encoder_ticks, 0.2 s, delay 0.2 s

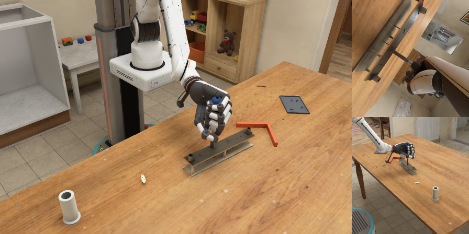R joints 22 25 123 10 -51 -75, 709 -297 162, 54 -82 -19, 81 56 -15, 0, tips 49 91 145, 29 59 91, 8 55 93, -14 51 85, -31 49 81. Torso joints 448. Base. Camera 1178 -887 717, -60 58 -55, 69 72 1
2297,2334,3443,2157,1463,1200,0,49,91,145,29,59,91,8,55,93,-14,51,85,-31,49,81,448,0,0,2048

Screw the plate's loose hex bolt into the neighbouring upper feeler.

2297,2323,3443,2150,1477,1201,0,49,92,145,29,67,84,8,64,86,-15,60,79,-32,58,72,448,0,0,2048
